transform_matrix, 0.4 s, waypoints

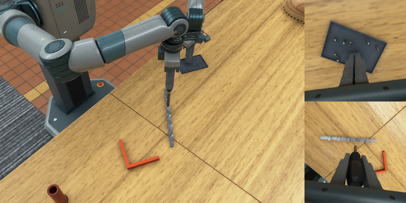R 676 -17 269, 1 -1 -100, 62 -78 1, 29. L 529 349 20, -1 0 -100, -1 -100 0, 2. Base. Camera 1058 -569 1020, -39 47 -79, 76 65 0
right matrix: 0.783 0.622 0.008 0.676 0.622 -0.783 -0.006 -0.017 0.002 0.009 -1.000 0.269; gripper: 0.029
left matrix: 1.000 -0.011 -0.007 0.529 -0.011 -1.000 -0.002 0.349 -0.007 0.002 -1.000 0.020; gripper: 0.002
base: 0.000 0.000 0.000

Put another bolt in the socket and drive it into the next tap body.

right matrix: 0.783 0.622 0.007 0.631 0.622 -0.783 -0.004 -0.017 0.003 0.007 -1.000 0.306; gripper: 0.019
left matrix: 0.992 -0.127 0.012 0.535 -0.125 -0.985 -0.118 0.321 0.027 0.115 -0.993 0.057; gripper: 0.000
